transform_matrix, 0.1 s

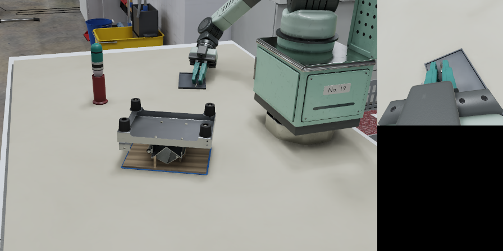R 176 -395 22, 45 68 -58, 84 -55 0, 12. Camera 674 1009 591, -28 -85 -45, -95 31 2
matrix: 0.314 0.838 0.447 0.176 0.488 -0.546 0.681 -0.395 0.815 0.004 -0.580 0.022; gripper: 0.012

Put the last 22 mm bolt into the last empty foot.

matrix: 0.313 0.838 0.447 0.177 0.487 -0.546 0.681 -0.395 0.815 0.005 -0.579 0.021
